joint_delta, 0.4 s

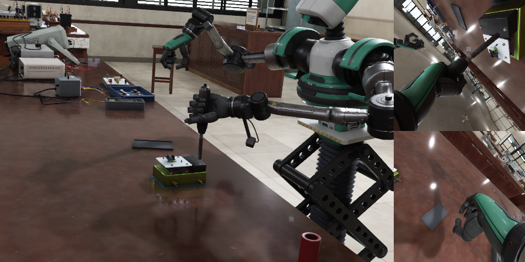R joints 62 64 -27 115 63 -92 35, 517 -298 278, 0 0 -100, 100 0 0, 5, tips 18 32 107, 18 62 108, 7 43 75, -10 40 66, -21 39 59. L joints 71 60 -75 113 18 -12 -37, 618 103 213, 99 -8 -11, 10 98 15, 0, tips 35 -64 103, 20 -39 66, 6 -38 66, -9 -33 62, -22 -32 59. Torso joints 212. Base. Camera 1105 1400 540, -37 -89 -26, -93 36 8

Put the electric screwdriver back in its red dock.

R499501501501500501501501t499500500i500499500m500500500r500500500l500500500 L546510473511536492494500t500499499i500493492m500493493r499492492l499491488 B500500500
